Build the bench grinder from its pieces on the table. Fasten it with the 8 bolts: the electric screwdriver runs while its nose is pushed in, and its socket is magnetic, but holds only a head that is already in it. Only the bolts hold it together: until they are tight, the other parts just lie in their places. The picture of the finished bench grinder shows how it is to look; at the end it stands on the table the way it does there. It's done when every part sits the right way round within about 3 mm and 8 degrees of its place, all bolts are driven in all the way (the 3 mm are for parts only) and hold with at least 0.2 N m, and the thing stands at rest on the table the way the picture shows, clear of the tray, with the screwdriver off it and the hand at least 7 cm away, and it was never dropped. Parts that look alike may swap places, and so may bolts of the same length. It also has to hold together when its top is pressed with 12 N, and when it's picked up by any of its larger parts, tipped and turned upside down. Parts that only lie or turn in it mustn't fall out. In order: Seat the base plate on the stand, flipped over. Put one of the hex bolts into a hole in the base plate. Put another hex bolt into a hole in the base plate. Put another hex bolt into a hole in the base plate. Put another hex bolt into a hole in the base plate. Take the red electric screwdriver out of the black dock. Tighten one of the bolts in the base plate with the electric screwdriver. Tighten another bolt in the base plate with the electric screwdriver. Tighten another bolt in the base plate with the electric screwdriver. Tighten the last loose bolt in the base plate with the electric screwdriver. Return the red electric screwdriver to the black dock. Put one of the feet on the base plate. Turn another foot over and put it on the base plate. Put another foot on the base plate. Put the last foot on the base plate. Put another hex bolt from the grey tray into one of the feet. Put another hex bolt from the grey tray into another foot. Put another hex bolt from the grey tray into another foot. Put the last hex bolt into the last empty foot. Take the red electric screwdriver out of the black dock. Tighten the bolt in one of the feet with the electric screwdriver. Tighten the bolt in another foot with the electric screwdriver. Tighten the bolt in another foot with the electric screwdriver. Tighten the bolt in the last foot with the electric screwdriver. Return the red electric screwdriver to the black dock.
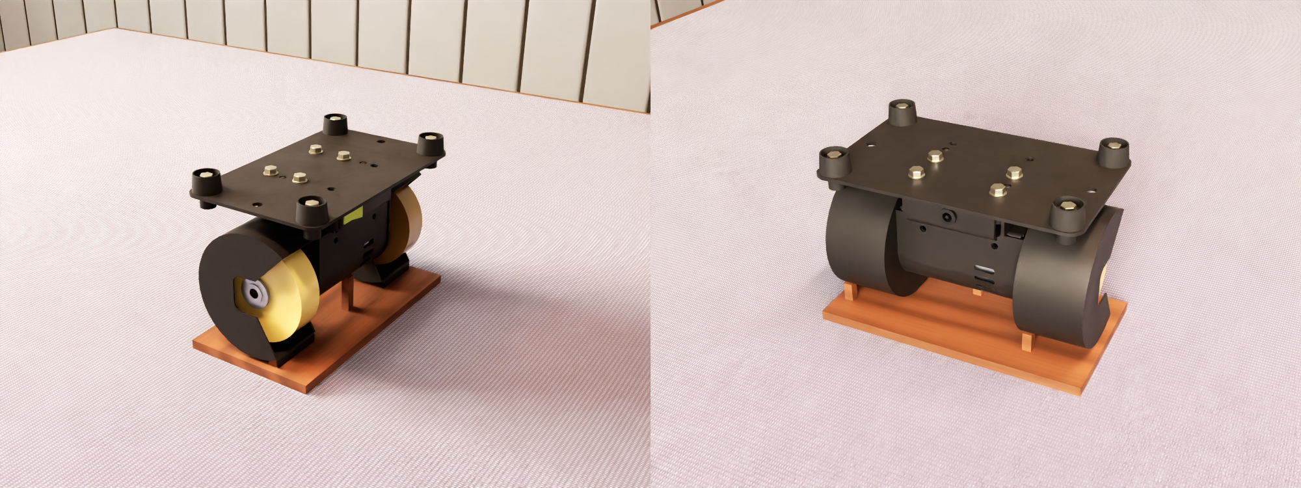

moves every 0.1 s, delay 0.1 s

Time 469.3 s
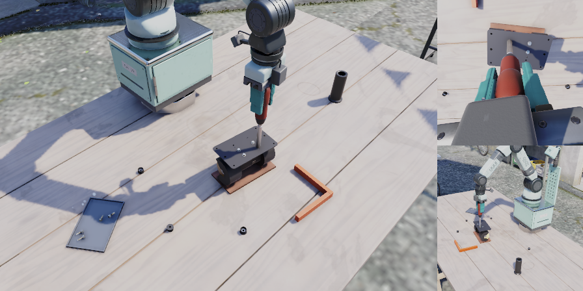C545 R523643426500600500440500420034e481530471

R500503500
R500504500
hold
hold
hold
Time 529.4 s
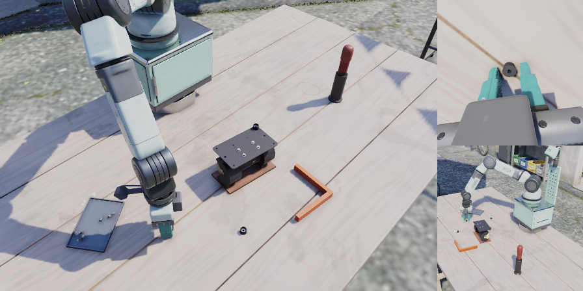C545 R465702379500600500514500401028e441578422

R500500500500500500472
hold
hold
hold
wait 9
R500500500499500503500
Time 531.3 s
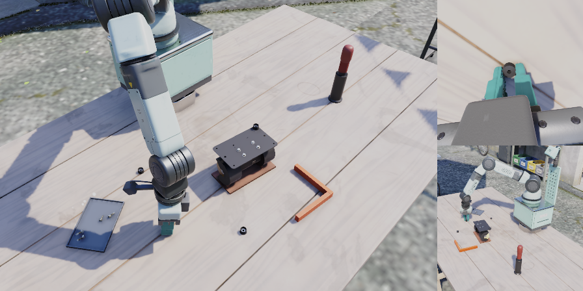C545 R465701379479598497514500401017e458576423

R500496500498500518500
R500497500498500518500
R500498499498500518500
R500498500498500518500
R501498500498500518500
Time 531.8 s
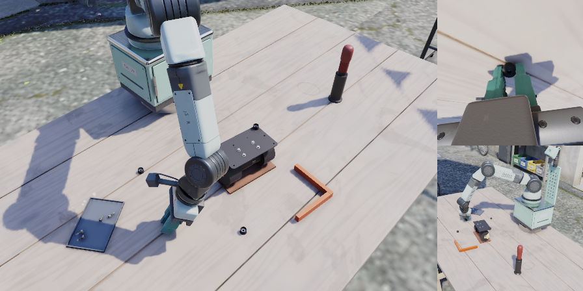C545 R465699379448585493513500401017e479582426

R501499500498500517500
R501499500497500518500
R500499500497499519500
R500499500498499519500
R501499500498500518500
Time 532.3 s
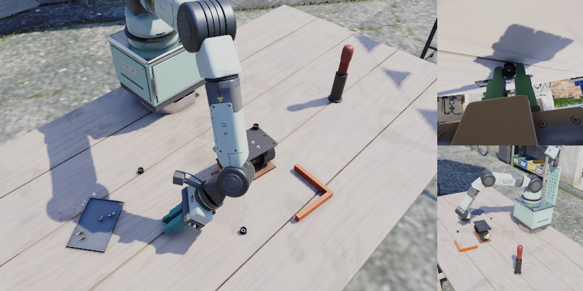C545 R465698379423563489514500401017e494595430

R501499500498500517500
R501500501498500517500
R500500500498500513500
R501500500499500508500
hold
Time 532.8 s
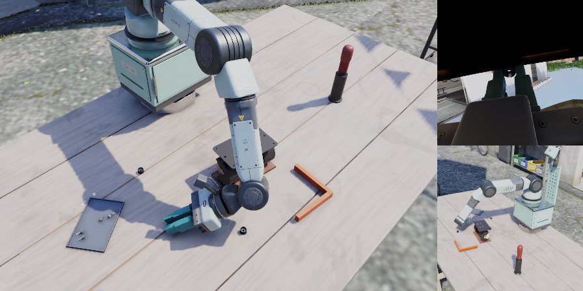C545 R466698379410542488514500401017e500610434

R500500501500500501514
R499500500500500500506
hold
R500500500
hold
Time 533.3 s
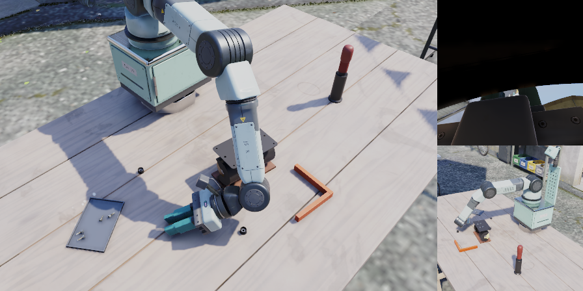C545 R465698379410541488514500401023e500610434

hold
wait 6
R500500500500500499500
R500500500501500496500
R499500500501500491500
R498501499502500486500
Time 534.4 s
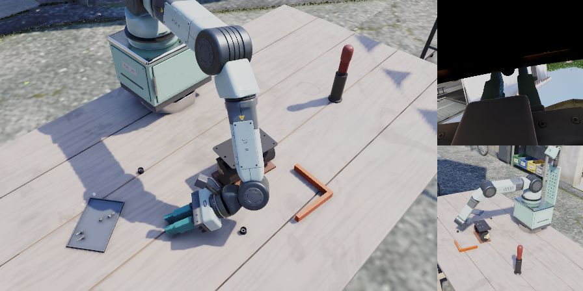C545 R465698379412547488514500401023e499606433

R499501499502500482500
R500501500502500481500
R500501501502500481500
R500502500502500482500
R499502500502500482500
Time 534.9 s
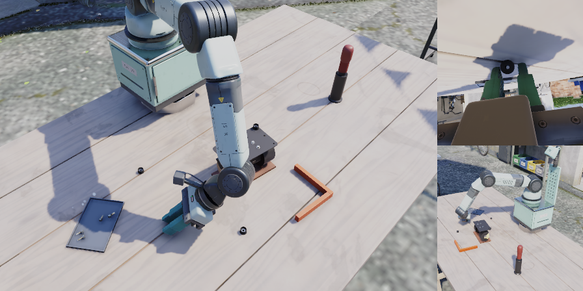C545 R465699379432573490514500401023e489589429

R499501500502500482500
R500501500502500483500
R500501500503500482500
R500502500503500482500
R500501500502501483500
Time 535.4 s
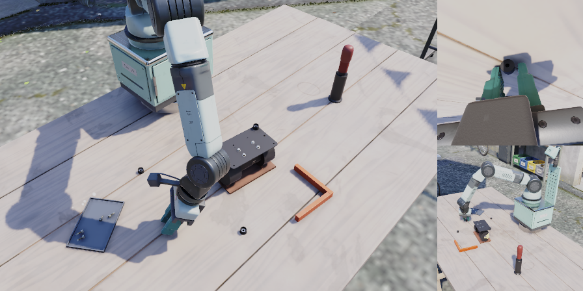C545 R465700379459591494514500401023e473579425

R500501500502500482500
R499502500502500481500
R500502499502500481500
R501502500503500482500
R501502500502500482500
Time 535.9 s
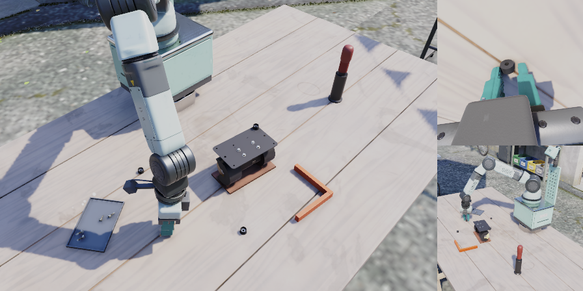C545 R465700379491600499514500401023e450576423

R501502500502500482500
R500502500502500485500
R500501500501500489500
R500500501501500494500
hold
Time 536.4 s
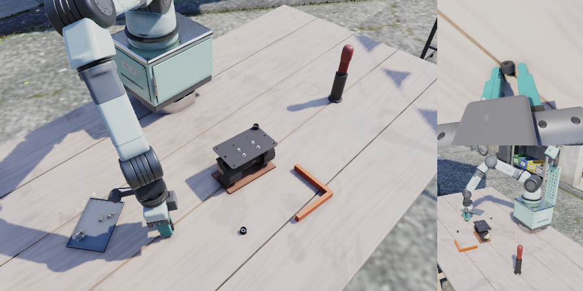C545 R465701379514599502514500401023e431580423

hold
R500501500
hold
R500500500
hold
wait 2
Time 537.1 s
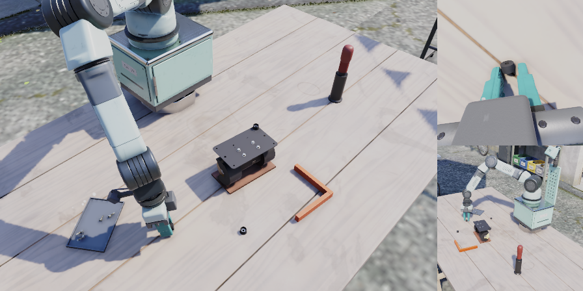C545 R465701379514599502514500401023e431580423

hold
hold
hold
hold
hold
hold
hold
hold
hold
hold
hold
hold
R500500500500500500477
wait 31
R500498500
R500496500
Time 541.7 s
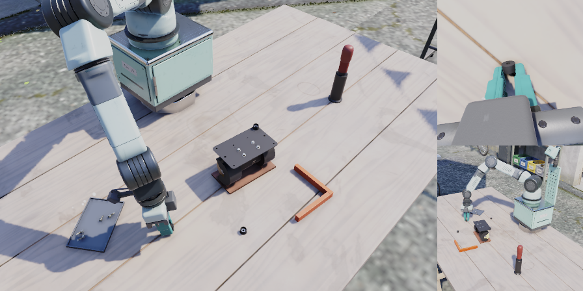C545 R465701379514599502514500401016e431580423

R500493500
R501490501
R504486502499499502500
R508483503499498505500
R514480506499497509500e527478504
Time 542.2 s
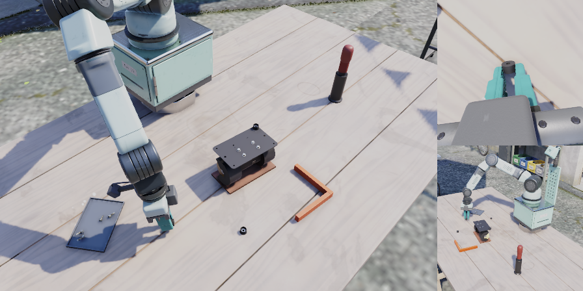C545 R467695380511599501515500401016e434574424

R519478509498497512500
R524476512498495515500
R527476513497494517500
R529477514496494518500
R530478516496494519500
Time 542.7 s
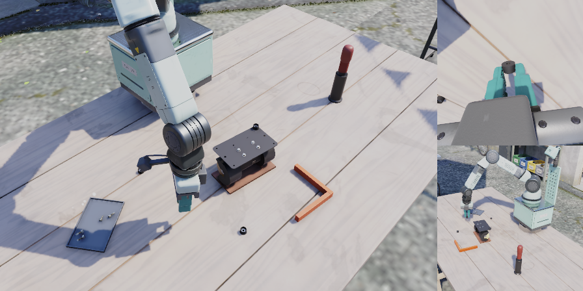C545 R479682386484599495524499403016e460561431

R530479517496494519500
R528481517495494518500
R529482517495494518500
R528484517494494518500
R529486518494494518500
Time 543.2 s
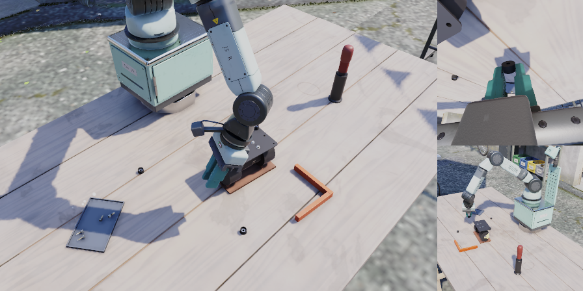C545 R495672395454587482535500406016e487557443

R527488518494494518500
R528489519493494518500
R527490519492494517500
R526493520492494517500
R526494521492494517500
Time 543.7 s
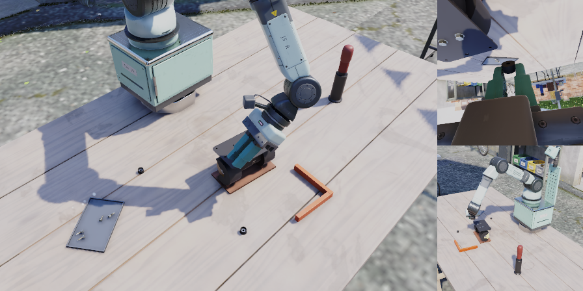C545 R509667406432565465545500411016e508564455

R526495522492494517500
R525497522491494517500
R524499521491494516500
R522500520491495515500
R523502521491495515500
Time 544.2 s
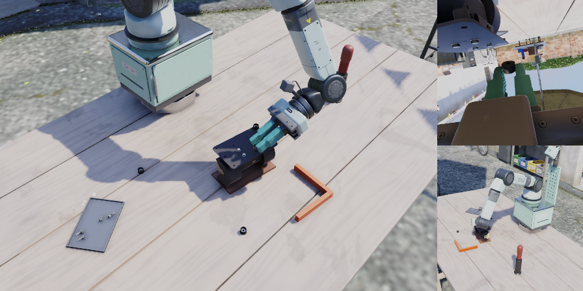C545 R522665417422536449554500416016e525578469

R523504522490494515500e522536523
R520505520491494514500
R516507516492496511500
R513508513493497509500
R509507509495497506500
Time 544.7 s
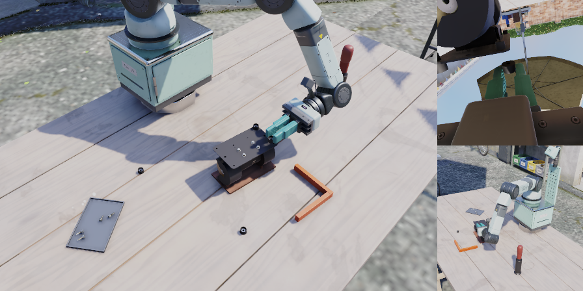C545 R532668427421509439561500421016e534596480

R506505505498498503500
R502503502499499502500
R501502501
R500501501500500500500
R500500500
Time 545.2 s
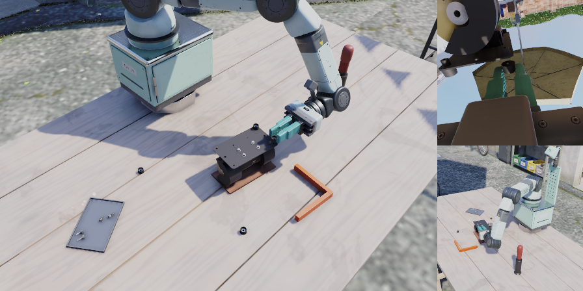C545 R533670429422505437563500422016e535600482

hold
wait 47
R500502500
R500504501
R500505501
R500506500
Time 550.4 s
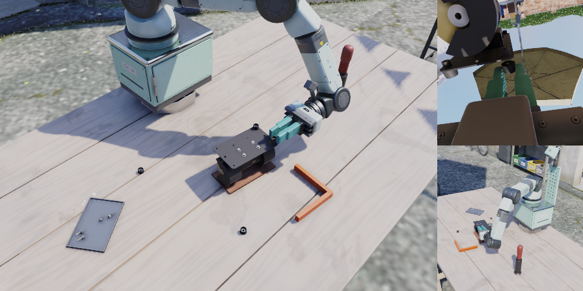C545 R533671429422505437563500422016e535601482

R500505500
R500504500
R501503500
hold
R500500500
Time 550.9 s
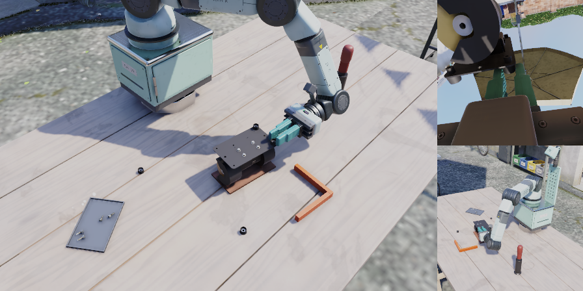C545 R533672429422505438562500422016e535603482

hold
hold
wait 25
R500500500500500500515
R500500500500500500508
hold
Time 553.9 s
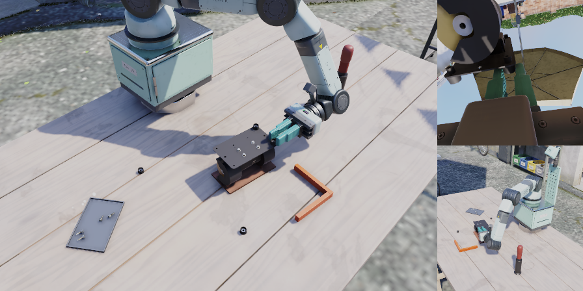C545 R533672429422505437563500422019e535602482

hold
hold
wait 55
R501498500
R501496500
R500493500
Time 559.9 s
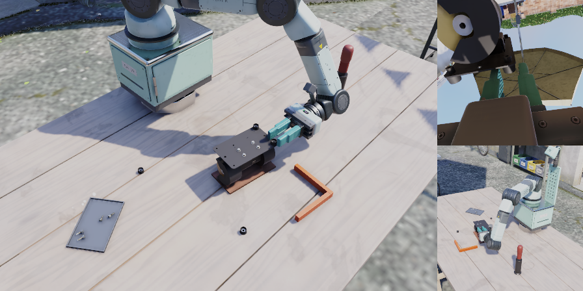C545 R534672429422505437563500422024e535602482

R499490499
R498488497501501498500
R496489494503501496508
R495490490505502493500
R493493486507503490500
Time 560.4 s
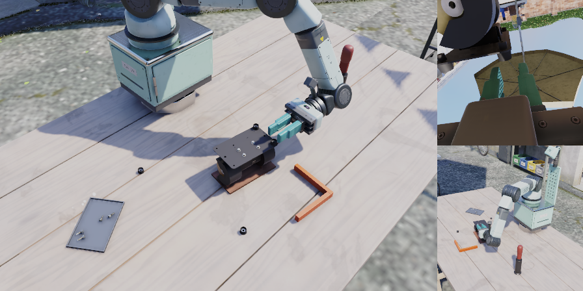C545 R532667427422510438562500422024e534593480

R491495482509504487500
R490498480510504486500
R489499477511504485500
R489501478511504484500
R490503479510504484500
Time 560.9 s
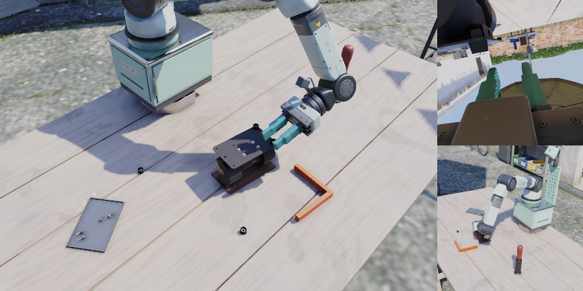C545 R528665417424539448556500417032e524577468

R490504479510504484500
R491505478509504484500
R491506478509504484500
R492507480509504484500
R492508480508504485500
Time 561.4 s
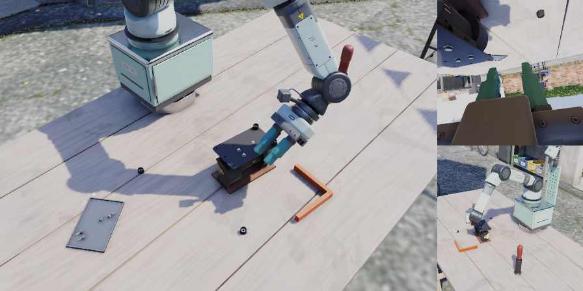C545 R523668405436568463550500413032e511568455

R492509481508504485500
R492510481508504485500
R493511481507504485500
R492513480507504484500
R492514480507504484500
